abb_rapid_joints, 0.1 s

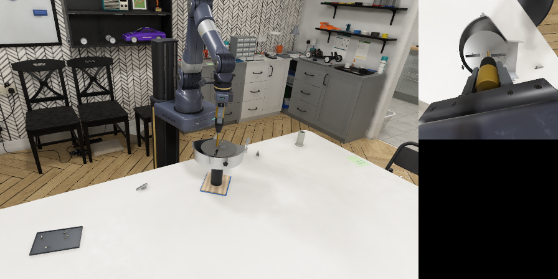R joints 20 24 93 -1 63 -67, 438 -138 322, -1 -1 -100, -74 68 0, 36. Torso joints 586. Base. Camera 1184 -895 776, -64 61 -46, 67 74 5
MoveAbsJ [19.7,23.9,93.3,-0.8,63.3,-66.6], vmax, fine, tool0;
g_MoveTo 36.2;
Set_torso [585.5];
Set_base [0.0,0.0,0.0];

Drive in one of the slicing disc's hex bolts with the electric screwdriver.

MoveAbsJ [19.8,24.1,93.6,-0.4,62.8,-66.9], vmax, fine, tool0;
g_MoveTo 0.0;
